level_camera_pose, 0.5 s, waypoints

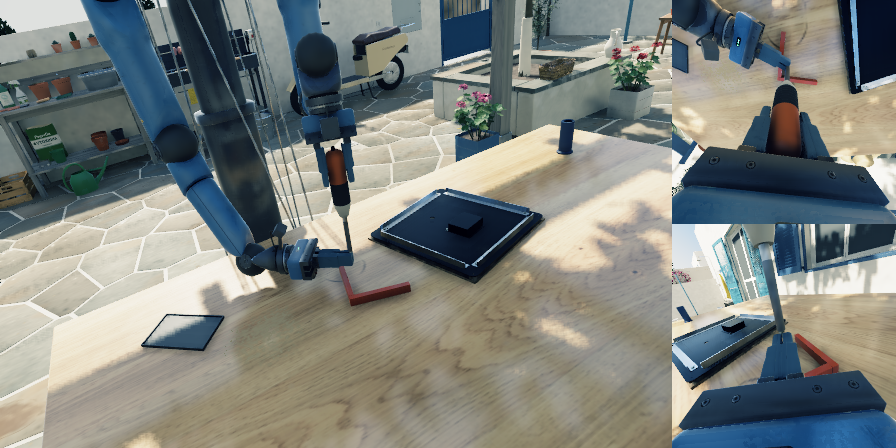R -58 510 752, 98 1 -19, -19 -1 -98, 2. L -47 317 743, 2 97 -24, 99 0 11, 38. Base. Camera 1342, -8 49 87, 99 16 0
R485628438598501481481499402002 L488579436502597476599500511038 B500500500

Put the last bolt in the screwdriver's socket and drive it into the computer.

R486627438598500481481499402003 L488581436503597476599500511029
